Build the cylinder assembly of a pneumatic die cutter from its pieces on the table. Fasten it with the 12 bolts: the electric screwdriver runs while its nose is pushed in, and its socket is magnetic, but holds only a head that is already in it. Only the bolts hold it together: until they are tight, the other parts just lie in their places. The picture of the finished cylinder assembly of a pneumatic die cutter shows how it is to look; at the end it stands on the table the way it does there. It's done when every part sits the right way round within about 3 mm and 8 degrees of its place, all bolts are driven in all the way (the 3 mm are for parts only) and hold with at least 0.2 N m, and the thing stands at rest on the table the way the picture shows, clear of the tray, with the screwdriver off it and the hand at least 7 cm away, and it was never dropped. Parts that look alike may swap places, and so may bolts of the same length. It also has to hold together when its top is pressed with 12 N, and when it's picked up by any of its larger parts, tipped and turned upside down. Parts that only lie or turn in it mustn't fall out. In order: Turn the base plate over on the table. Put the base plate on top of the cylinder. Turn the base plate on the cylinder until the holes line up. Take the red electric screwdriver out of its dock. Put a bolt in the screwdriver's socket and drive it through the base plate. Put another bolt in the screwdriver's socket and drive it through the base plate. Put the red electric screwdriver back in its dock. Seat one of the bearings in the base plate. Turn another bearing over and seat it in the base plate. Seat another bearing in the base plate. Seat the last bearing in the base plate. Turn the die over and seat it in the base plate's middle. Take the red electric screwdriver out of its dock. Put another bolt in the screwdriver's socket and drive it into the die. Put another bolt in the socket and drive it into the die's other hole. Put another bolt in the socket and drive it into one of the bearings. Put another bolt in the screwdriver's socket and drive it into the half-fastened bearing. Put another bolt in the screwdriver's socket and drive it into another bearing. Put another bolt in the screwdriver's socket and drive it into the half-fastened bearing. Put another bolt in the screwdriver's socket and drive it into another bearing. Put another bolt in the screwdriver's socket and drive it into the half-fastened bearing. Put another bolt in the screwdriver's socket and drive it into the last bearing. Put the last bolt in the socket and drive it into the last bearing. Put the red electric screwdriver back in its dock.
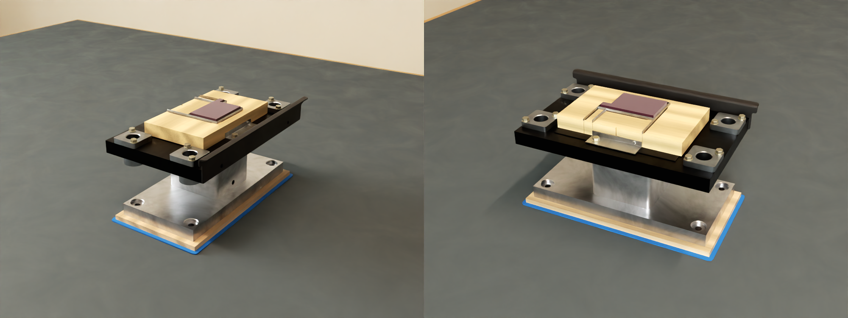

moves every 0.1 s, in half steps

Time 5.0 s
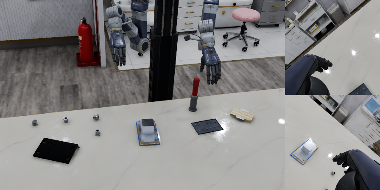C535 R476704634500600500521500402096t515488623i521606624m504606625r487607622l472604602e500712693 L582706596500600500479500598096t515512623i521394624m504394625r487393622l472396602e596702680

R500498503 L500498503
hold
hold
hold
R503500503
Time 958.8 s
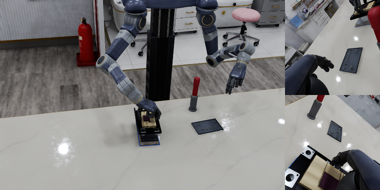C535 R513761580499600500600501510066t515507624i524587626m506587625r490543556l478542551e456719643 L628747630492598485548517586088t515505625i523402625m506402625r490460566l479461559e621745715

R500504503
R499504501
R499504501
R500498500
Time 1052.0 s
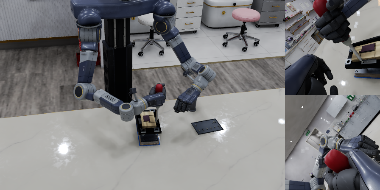C535 R528721593529491595595492470000t535561604i520535571m505536568r490532563l478531560e430738603 L552748575479596480569529567006t518468607i518438608m506457574r490460566l479461560e575736671

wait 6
Rr500512491
hold
hold
hold
hold
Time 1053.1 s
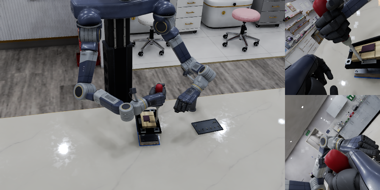C535 R528721593529491595595492470000t535561604i520535571m505536568r491532563l478531560e430738603 L552748575479596480569529567006t518468607i518438608m506457574r490460566l479461560e575736671

hold
Rr499512492
hold
Ri502510483
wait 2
Rl500511487
hold
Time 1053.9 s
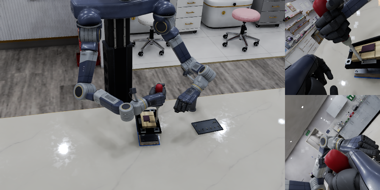C535 R528721593529491595595492470000t535561604i520535571m505536568r491532563l478531560e430738603 L552748575479596480569529567006t518468607i518438608m506457574r490460566l479461560e575736671

hold
Rr498512491
hold
hold
hold
hold
Ri502510484r499512492
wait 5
Rm501509489
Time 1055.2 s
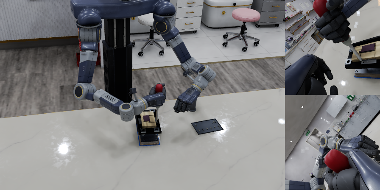C535 R528721593529491595595492470000t535561604i520535571m506536568r491532563l478531560e430738603 L552748575479596480569529567006t518468607i518438608m506457574r490460566l479461560e575736671

hold
hold
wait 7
Rm500509489r500512491
hold
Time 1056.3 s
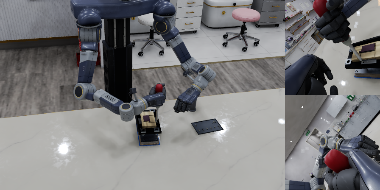C535 R528721593529491595595492470000t535561604i520535571m506536568r491532563l478531560e430738603 L552748575479596480569529567006t518468607i518438608m506457574r490460566l479461560e575736671

hold
hold
Ri501510484
Rr499512492
Rl499510487
hold
hold
Ri502510484
hold
Rr498512491
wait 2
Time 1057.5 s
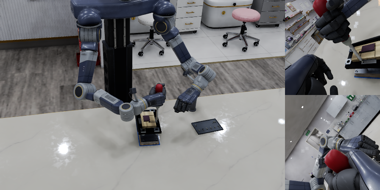C535 R528721593529491595595492470000t535561604i520535571m505536568r491532563l478531560e430738603 L552748575479596480569529567006t518468607i518438608m506457574r490460566l479461560e575736671

hold
Rr499512492l500511487
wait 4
R497500503i502510484
R496502504
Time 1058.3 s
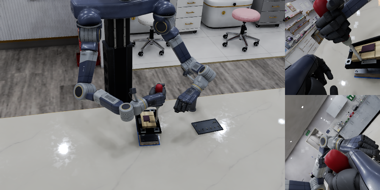C535 R528721593529491595595492470000t535561604i520535571m505536568r491532563l478531560e430738603 L552748575479596480569529567006t518468607i518438608m506457574r490460566l479461560e575736671

R496502504
R497502503
R499500501
R500498503
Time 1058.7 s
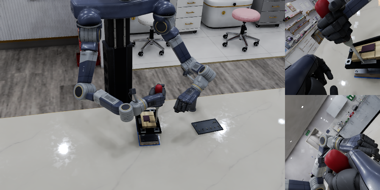C535 R528722593529491595595492470000t535561604i520535571m505536568r491532563l478531560e430738604 L552748575479596480569529567006t518468607i518438608m506457574r490460566l479461560e575736671

hold
R499498504
R499498504
R497498503
hold
R497498500
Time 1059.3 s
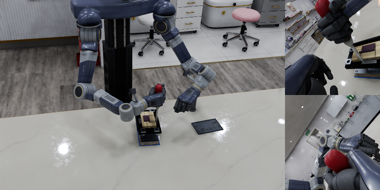C535 R528722594529491595595492470000t535561604i520535571m505536568r491532563l478531560e430738604 L552748575479596480569529567006t518468607i518438608m506457574r490460566l479461560e575736671

R499500499
R499500499
hold
Rr500512491
R500498503m500509489
R499500504
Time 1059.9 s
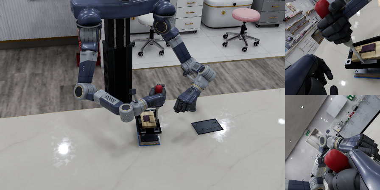C535 R528722593529491595595492470000t535561604i520535571m505536568r491532563l478531560e430738604 L552748575479596480569529567006t518468607i518438608m506457574r490460566l479461560e575736671

hold
hold
Rr499512492
hold
hold
hold
hold
hold
Rr498512491
hold
hold
hold
hold
Rr499512492
hold
hold
Rl500510487
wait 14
Ri501510484
hold
Rr500512491
hold
hold
hold
hold
Ri502510484r499512492
hold
hold
hold
Ri502510484
Rr498512491
hold
Rm501509489
hold
Rr499512492
hold
Rl499510487
hold
hold
hold
hold
Rm500509489
Ri502510485
Rl500511487
hold
hold
hold
hold
Ri502510484
hold
hold
hold
hold
hold
hold
hold
hold
R499500501
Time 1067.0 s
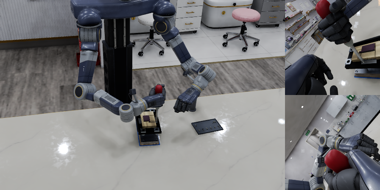C535 R528723593529491595595492470000t535562604i520535571m506536568r491532563l478531560e430738604 L552748575479596480569529567006t518468607i518438608m506457574r490460566l479461560e575736671

hold
R499500501
R499500501
R497500503e497496492
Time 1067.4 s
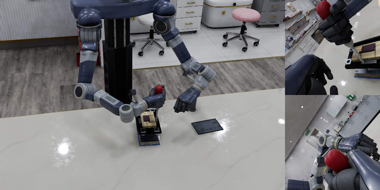C535 R528723593529491595595492470000t535562604i520535571m506536568r491532563l478531560e430738604 L552748575479596480569529567006t518468607i518438608m506457574r490460566l479461560e575736671

R497500503r500512491
R499500501
R500500503
hold
R499500504
hold
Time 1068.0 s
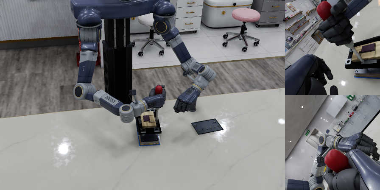C535 R528724593529491595595492470000t535562604i520535571m506536568r491532563l478531560e430738603 L552748575479596480569529567006t518468607i518438608m506457574r490460566l479461560e575736671

R497500503r499512492
hold
R497500500
R499500499r498512491
hold
R500500500500500500500
hold
R499502501
hold
Ri501510484
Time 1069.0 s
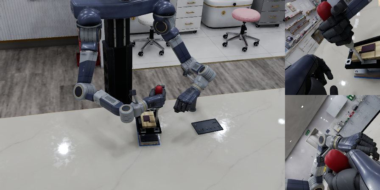C535 R528724593529492595595492470000t535562604i519535571m506536568r491532563l478531560e430738603 L552748575479596480569529567006t518468607i518438608m506457574r490460566l479461560e575736671

hold
hold
Rr499512492
hold
Ri502510484
hold
hold
hold
hold
hold
Ri502510484
Rm500509489
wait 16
Rr499512491
hold
hold
hold
hold
hold
Rl499510488
hold
hold
hold
hold
hold
Rl500511488
hold
hold
hold
hold
hold
hold
Rl500510487
Rm500509488
hold
hold
hold
hold
hold
hold
Rr499512492
hold
hold
Rm500509489
hold
hold
hold
hold
hold
Ri502510483
hold
hold
Rl499510487
hold
R499504501
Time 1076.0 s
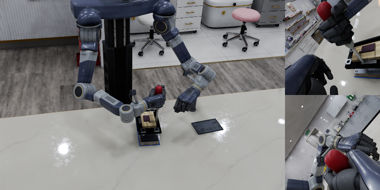C535 R528724593529492595595492470000t535562604i520535571m505536568r491532563l478531560e430738603 L552748575479596480569529567006t518468607i518438608m506457574r490460566l479461560e575736670

R499510501
R499510501
R499510501
R499510501 L499500501
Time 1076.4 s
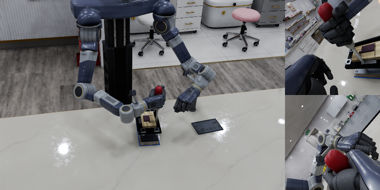C535 R528725594529492595595492470000t535562604i520535571m505536568r491532563l478531560e430738603 L552748575479596480569529567006t518468607i518438608m506457574r490460566l479461560e575736670

R499512501
R500512503l500511487
Rm501510489
R500512500
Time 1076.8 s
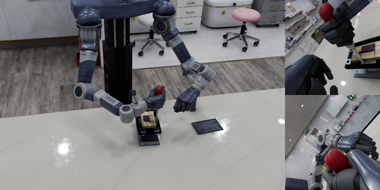C535 R528725594529493595595492470000t535562604i520535571m506536568r491532563l478531560e430738603 L551748575479596480569529567006t518468607i518438608m506457574r490460566l479461560e575736671

Rl500510488
Rr498511491
hold
Re531520531
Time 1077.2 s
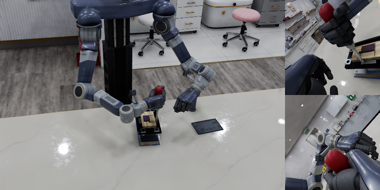C535 R528725594529493595595492470000t535562604i520535571m506536568r491532563l478531560e430738603 L551748575479596480569529567006t518468607i518438608m506457574r490460566l479461560e575736671

Rm500509489 Lt500497500i500504500
R500512500 L503502503500494500500t500497498i500504498
L508504506501486499500t501491495i502509495m500500497r500500497l501499498
L518510510503474500500t502486492i503513492l501500497e487512527
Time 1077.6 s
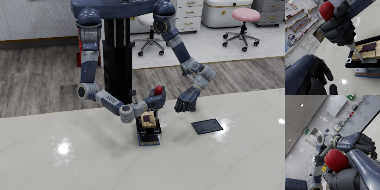C535 R528725594529493595595492470000t535562604i520535571m506536568r491532563l478531560e434740607 L552749576481596479565528570000t518464605i519442606m506457573r490460565l479461559e574737672

L530516513504462499500t502486493i503513493m500500497r500500497l501500497
Ri501510484m499510489r499512492 L541520516507450499500t501491496i501508496m500500497r500500497l501500497
L547524516507440499500t499505503i498494505m500500503r500500502l500500502
L549528518508436497500t499506503m500500502r500500502l500500502
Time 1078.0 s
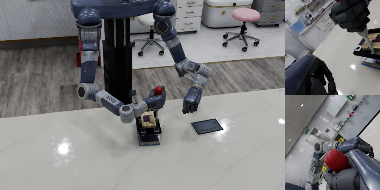C535 R528726594529493595595492470000t535562604i519535571m505536568r491532563l478531560e434740607 L561753579489597478536524590000t518459604i519447605m506457570r490460562l479461556e565742680

Ri502510484 L549528521508436497500i499495503m500500502
R499512499l500509488 L549528521508438497500m500500502r500500502l500500502
L549530521508438497500
L551530520507436499500
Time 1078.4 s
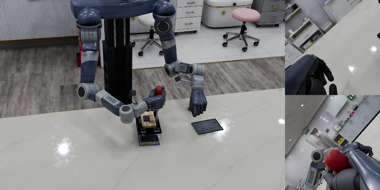C535 R528726594529493595595492470000t535562604i519535571m505536568r491532563l478531560e434740607 L573760583500598482491518598000t517464606i518442608m506457574r490460566l479461559e551747684

Rm500509489 L554528520507434499500
L555530521508436500500
Ri503510484 L554532523507438504500
R500510500 L552530521506438506500
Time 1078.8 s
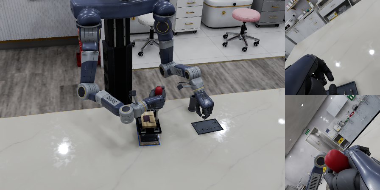C535 R528726594529493595595492470000t535562604i519535571m505536568r491532563l478531560e434740607 L585766588505599488446513583000t517464606i518442608m506457574r490460566l479461560e544749684

L551526520507438504500
L552524519506438503500
L549526518504440504500e541490482
L548526517504444504500
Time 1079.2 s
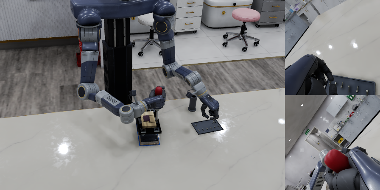C535 R528726594529493595595492470000t535562604i520535571m505536568r491532563l478531560e434740607 L596772592505600495414507550000t517464606i518442608m506457574r490460566l479461560e550747681

R500512500 L547524516504448504500
Rm501509489 L533526510504460504500
L521526507503474503500
L511520503501486501500
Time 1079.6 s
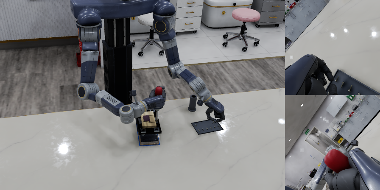C535 R528726594529493595595492470000t535562604i520535571m506536568r491532563l478531560e434740607 L604778595503600499403503522000t517464606i518442608m506457574r490460566l479461560e556745676

L503514500
Rm500509489
Ri501510484
hold
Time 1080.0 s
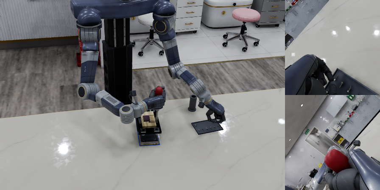C535 R528726594529493595595492470000t535562604i520535571m506536568r491532563l478531560e434740607 L605780595503600499402503520000t517464606i518442608m506457574r490460566l479461560e556745676

hold
hold
hold
R500512500
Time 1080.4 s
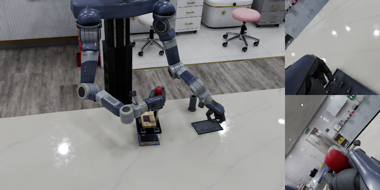C535 R528726594529493595595492470000t535562604i519535571m506536568r491532563l478531560e434740607 L605780595503600499402503520000t517464606i518442608m506457574r490460566l479461560e556745676

Rm499509489
hold
Ri503510484
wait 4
Rl500509489
hold
Rm500509489
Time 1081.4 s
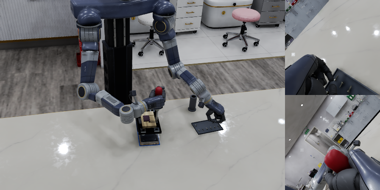C535 R528726594530494595595492470000t535562604i520535571m505536568r490532563l478531560e434740607 L605780595503600499402503520000t517464606i518442608m506457574r490460566l479461560e556745676

hold
Rr498511491
hold
hold
Ri502510484
hold
hold
hold
hold
Rr499512492
Ri501510485
hold
hold
hold
hold
Rm501509489
hold
Ri503510485
hold
Rm500509489
hold
hold
Ri502510484r499511491
hold
Rm499509489
Rl499508488
hold
hold
Rl500508489
hold
hold
hold
Rl501509488
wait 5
Rm500509488l500508488
hold
hold
Rr498512492
Ri501510484
hold
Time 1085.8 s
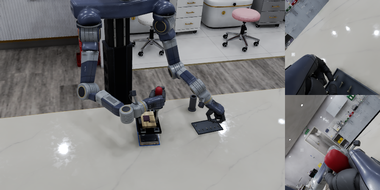C535 R528726594529494595595492470000t535562604i520535571m505536568r491532563l478531560e434740607 L605780595503600499402503520000t517464606i518442608m506457574r490460566l479461560e556745676

hold
Ri502510484
hold
hold
hold
Ri503510484
hold
hold
hold
Rl501508489
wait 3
L500504500
Rm501509489l500508489 L499510499500498497500
Rr499512491 L499512499
L499512499
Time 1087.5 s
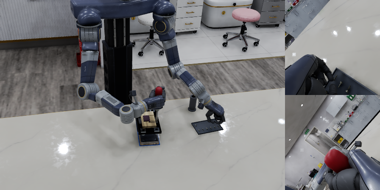C535 R528726594529494595595492470000t535562604i520535571m506536568r491532563l478531560e434740607 L605782595504600499402504519000t517464606i518442608m506457574r490460566l479461560e556746676

L499514499499498499500
Rm500509489 L499514499500498497500
Ri502510484 L497512500
L499510499
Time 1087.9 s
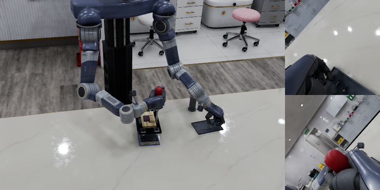C535 R528726594529494595595492470000t535562604i520535571m506536568r491532563l478531560e434740607 L604784595505600499402505518000t517464606i518442608m506457574r490460566l479461560e555746676

L499510499499498499500
Rm499509489 L500510500
L499510501500498497500
L499506501
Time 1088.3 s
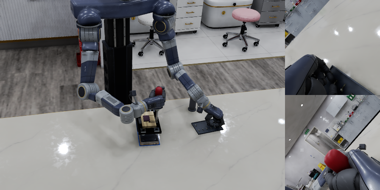C535 R528726594529494595595492470000t535562604i520535571m505536568r491532563l478531560e434740607 L604787595507600499402507517000t517464606i518442608m506457574r490460566l479461560e554746676

L497504500
L500504500
L500504500
L500504500
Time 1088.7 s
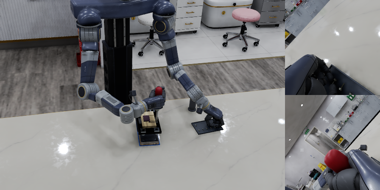C535 R528726594529494595595492470000t535562604i520535571m505536568r491532563l478531560e434740607 L604787595507600499402507517000t517464606i518442608m506457574r490460566l479461560e554746676

L500506500
L500508500
L500500500
Lt501500502
hold
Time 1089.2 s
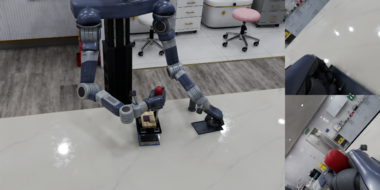C535 R528726594529494595595492470000t535562604i520535571m505536568r491532563l478531560e434740607 L604787594507600499402507517000t517464606i518442608m506457574r490460566l479461560e554746676

hold
Rm500509489 Lt501501501
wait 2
Rl501508489 Lt500501501
hold
L500498500
L500492500
L500484500
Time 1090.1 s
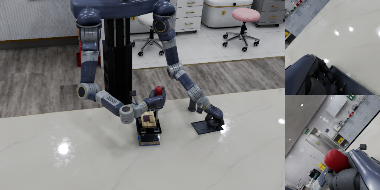C535 R528726594529494595595492470000t535562604i520535571m505536568r491532563l479531560e434740607 L604786595507600499402507517000t518464607i518442608m506457574r490460566l479461560e554746676

L501476499t500500499
L500472500
L497470500
L497476503
